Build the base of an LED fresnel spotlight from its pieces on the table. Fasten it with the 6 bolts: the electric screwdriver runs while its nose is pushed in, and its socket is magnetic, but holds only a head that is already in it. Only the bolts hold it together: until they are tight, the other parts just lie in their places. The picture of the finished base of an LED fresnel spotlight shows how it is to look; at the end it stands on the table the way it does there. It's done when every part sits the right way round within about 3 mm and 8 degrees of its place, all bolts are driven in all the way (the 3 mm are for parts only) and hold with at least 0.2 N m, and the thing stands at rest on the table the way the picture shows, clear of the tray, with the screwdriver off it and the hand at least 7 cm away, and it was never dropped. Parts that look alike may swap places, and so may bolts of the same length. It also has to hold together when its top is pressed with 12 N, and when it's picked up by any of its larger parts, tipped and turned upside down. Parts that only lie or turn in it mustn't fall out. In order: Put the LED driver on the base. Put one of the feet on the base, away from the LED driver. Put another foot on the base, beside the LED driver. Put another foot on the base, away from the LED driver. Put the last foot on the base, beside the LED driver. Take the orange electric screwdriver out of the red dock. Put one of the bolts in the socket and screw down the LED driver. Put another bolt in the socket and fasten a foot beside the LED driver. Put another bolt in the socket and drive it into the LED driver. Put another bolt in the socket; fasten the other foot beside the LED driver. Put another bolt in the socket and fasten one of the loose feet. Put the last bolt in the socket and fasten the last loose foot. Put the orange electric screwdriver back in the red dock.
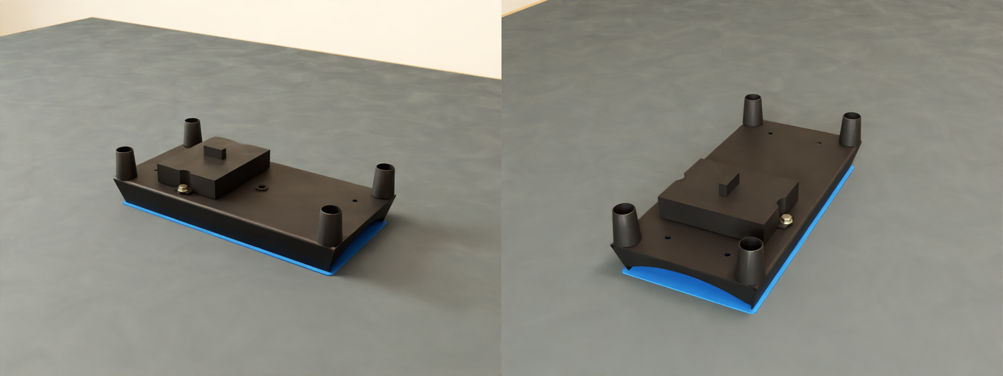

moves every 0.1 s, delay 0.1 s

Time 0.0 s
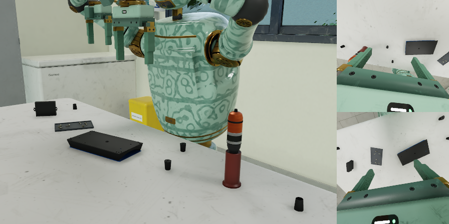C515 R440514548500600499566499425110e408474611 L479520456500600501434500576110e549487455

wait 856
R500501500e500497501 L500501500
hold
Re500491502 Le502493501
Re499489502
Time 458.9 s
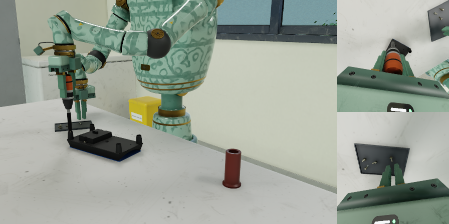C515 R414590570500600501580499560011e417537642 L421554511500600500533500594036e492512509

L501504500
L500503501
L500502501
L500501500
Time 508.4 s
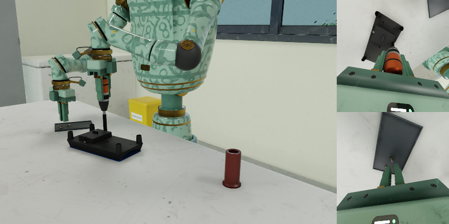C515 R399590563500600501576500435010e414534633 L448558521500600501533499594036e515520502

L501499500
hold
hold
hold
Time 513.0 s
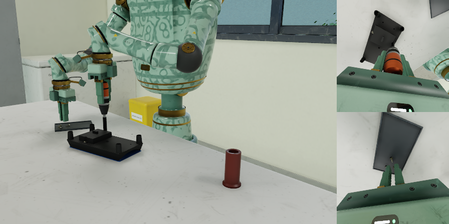C515 R399589563500600501576500435010e414534633 L448561521500600500532500595036e516522503

hold
hold
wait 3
L501502501
hold
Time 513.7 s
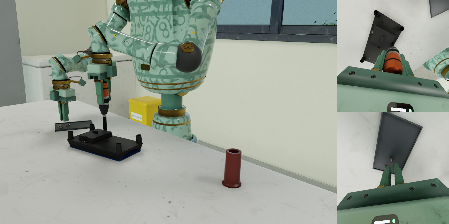C515 R399589563500600501576500435010e414534633 L448561521500600501533499594036e516522503

hold
hold
hold
hold
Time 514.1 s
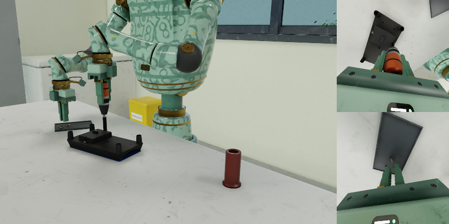C515 R399589563500600501576500435010e414534633 L448561521500600500533500594036e516522503

hold
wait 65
R501501501 L501501500
R502503502 L501498501
R503505503 L501493501
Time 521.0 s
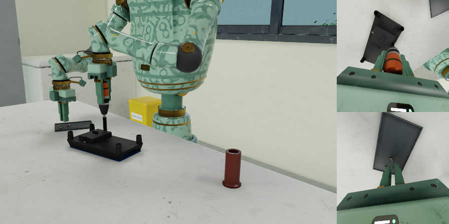C515 R399590563500600501576500435010e414534633 L448561521500600500533499594036e516522503

R503507503500501500500 L501488500
R502509503 L500481500
R501510502 L500480500
R500509500 L500484500
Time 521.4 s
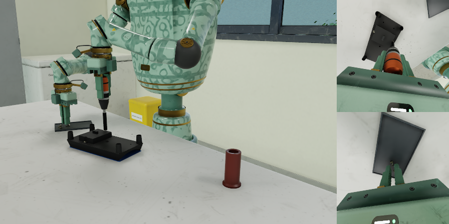C515 R400593564500600501576500435010e415535634 L448556521501600501533499594036e515519500

R500507500 L500488501
R501505500 L500492501
R501503501
hold
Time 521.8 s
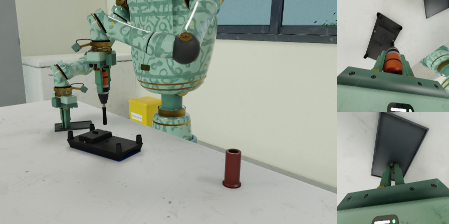C515 R400596564500600501576500435010e416535634 L448552521501600501533499594036e513515498

L501499500
R500500500500500500490
hold
hold
hold
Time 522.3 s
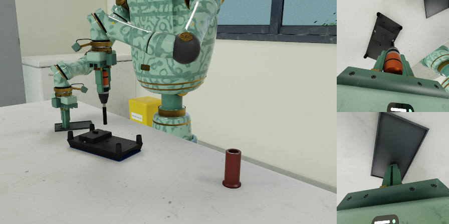C515 R400596564500600501576500435002e416535634 L448552521501600501533499594036e514515498

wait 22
R500499501 L500497503e499503503
R500496501 L498494509
R501492500499502499500 L497488518
R503486499496506497500 L496479529
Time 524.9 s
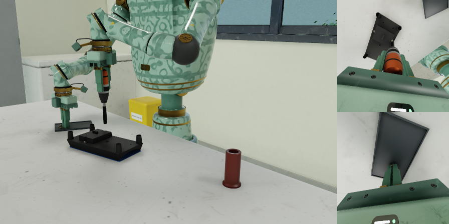C515 R400596564500600501576500435002e416535634 L448551523501600501533499594036e513515499

R508483499493512492500 L495473538
R516482498489521486500 L494470544
R523483497487529480500 L494474543
R529487497487532476500 L495485538e473488510
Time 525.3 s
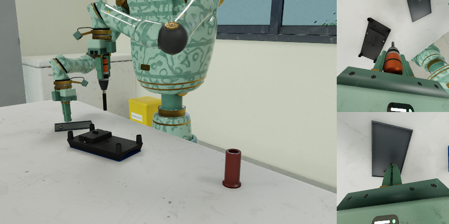C515 R403589563510599490562485423002e416537639 L445541537500600500533500594036e502506497

R532490496489532473500 L496497529
R534493496490532470500 L498505517
R534494495492530467500e530514519 L499506508
R533494494494527465500 L500503503
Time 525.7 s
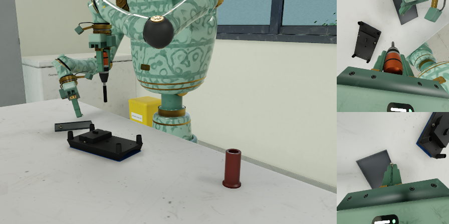C515 R416585562535586462509457410002e424541649 L444539550501600500533500594036e494504502

R532494492496525463500
R532494492498523462500
R533494491499520461500
R531492489500517461500
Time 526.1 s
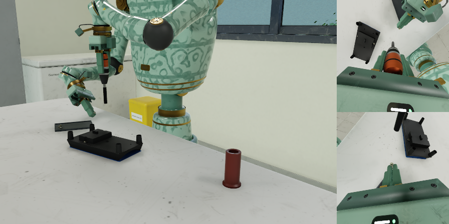C515 R430583559555558440452463420002e436546653 L443540550501600501533499594036e494505502

R526491487500513464500e522505492
R521491485500508472500 L500499500
R517492486500505482500
R512494490500502492500
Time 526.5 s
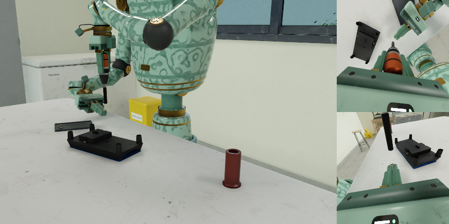C515 R441579553564526428426495433002e445548651 L443540550501600500533499594036e494505502

R507496494
hold
hold
hold
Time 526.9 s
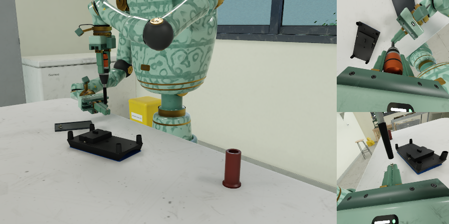C515 R444577550564521426425500434002e447548649 L443540550501600500533499594036e494505502

hold
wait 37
R500498500
R500497500
R499495501
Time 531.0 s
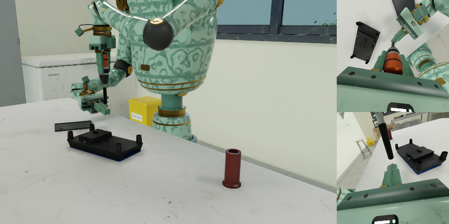C515 R444577550564522426425500434002e447548649 L443540550501600501533499594036e494505502

R497493501
R497492501
R498493500
R499494500
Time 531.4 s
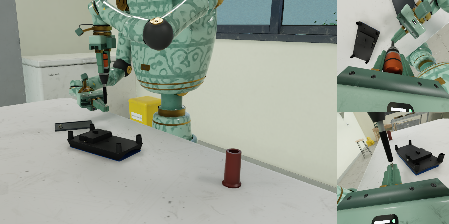C515 R443574550564522426425500434002e446548650 L443540550501600501533499594036e494505502

R500495501
R500496501
R500497500
R500496500
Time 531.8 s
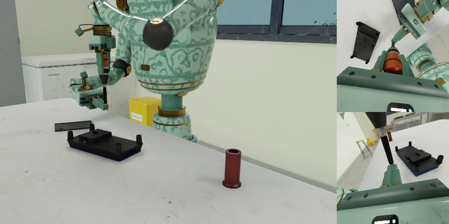C515 R443573550564522427425500434002e445548650 L443540550501600501533499594036e494505502

R500496500
R501495500
R501495499
R500495499
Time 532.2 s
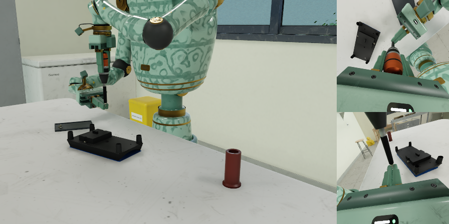C515 R443572550564522427425500434002e445548651 L443539550501600500533499594036e494504502

R500495500
hold
R501497501
R501497500499500499500
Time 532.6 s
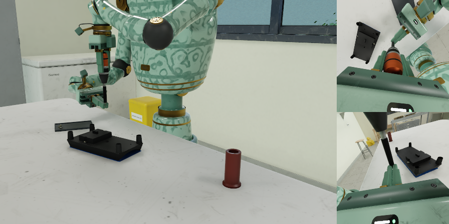C515 R443571550564522427425500434002e445548651 L443539550500600501533499594036e494504502

R500497500498500498500 L501502500499499500500
R500497500497500497500
R500497500496500496500
R501497500495500495500
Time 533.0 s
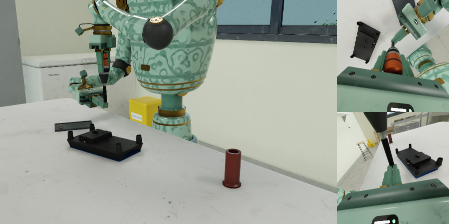C515 R443571550565519426425500434002e445548651 L443539550500600500532500595036e494504502

R501497500494500495500
R501498500494500496500 L500501500
R501498499495500496500e505500494
R501498499497500497500
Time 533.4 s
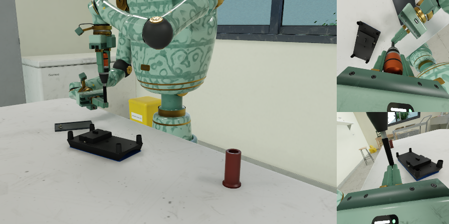C515 R443571550565509425424500435003e446548649 L443539550501600500532500595036e493504502

R501499500
hold
hold
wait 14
R501499500499499500515
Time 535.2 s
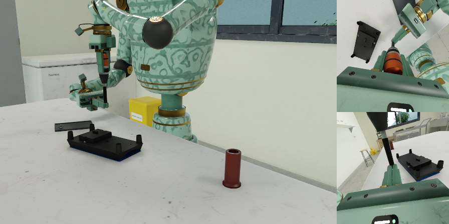C515 R443571550565507424424500435002e447548648 L443539550501600500532500595036e493504502

R501499500499499500512
R501500501500500500500
hold
hold
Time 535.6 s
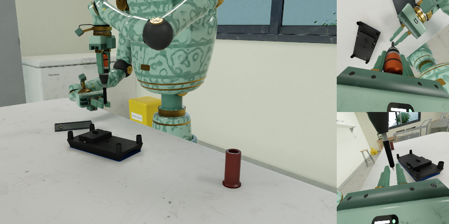C515 R443570549566506425425500434017e447548648 L443540550500600500533500595036e494504502

R500500500500500500507
hold
hold
hold
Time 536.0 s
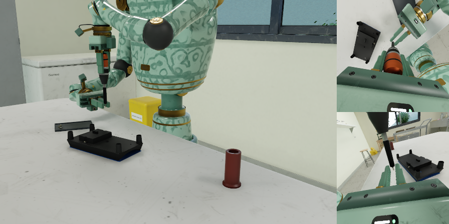C515 R443571550565506425425500434014e447548648 L443540550500600500533500595036e494504502

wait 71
R499500502 L500497500
R498501504 L499493498
R495502506499500501500 L496491492
R492503509498499504500 L491491483
R490504511494498512500 L486496475
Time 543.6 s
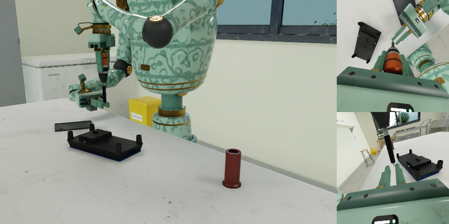C515 R442571551565506425424499434014e446548649 L443538549500600500533500595036e493503501

R489505510489497522500 L481506470e504512503
R489505509485494531503 L482517470
R489505508482492537500e500499500 L486524475
R489504507480490541495 L491523482
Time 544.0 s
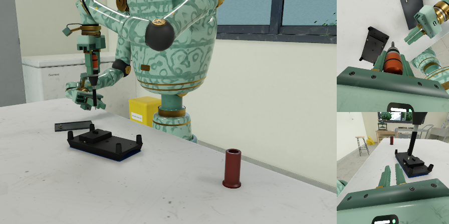C515 R437573555566515426433468433017e444548651 L435541537501600501533499595036e495506502

R489504505480488541500 L496517490
R488504504481486540500 L498510497
R487503504481485539500e498500497
R487503504481483539500
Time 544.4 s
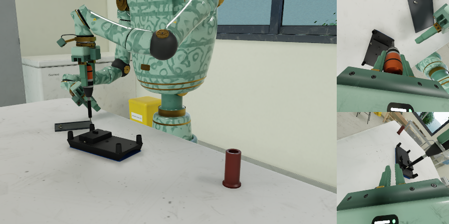C515 R432575558564534431478422442012e443547651 L433549532501600500532500595036e497513506

R488503504482481539500 L501498500
R488503503483479538503e493499496
R487502502484476537500
R487502502484474536495
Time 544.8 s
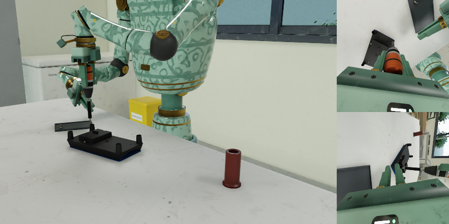C515 R427577559557551436540414467016e442547650 L433549532500600500533500595036e497513506

R487501503485473535500e491498495
R488502503486472534500
R488502502487470533500
R487502502488468532500
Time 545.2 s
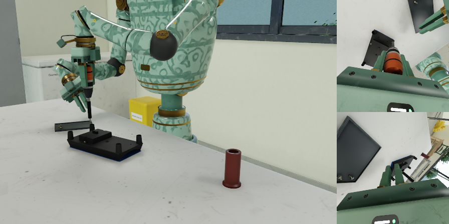C515 R421578560550567445583445510011e438546648 L433549532500600500533500595036e497513506

R487502502490467531500e487496493
R487502502491465530503
R487502502491464528500
R485502502492463527496e486494493
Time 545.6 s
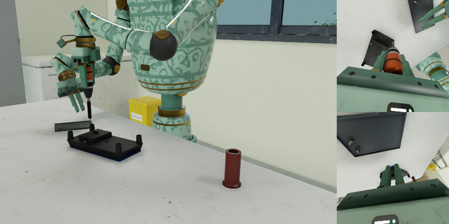C515 R415579561541580456581490557014e432545645 L433549532500600500533500595036e497513506

R485503502494461525500
R486503501496460524500
R486502501496459523500e485493491
R486502501497459521500
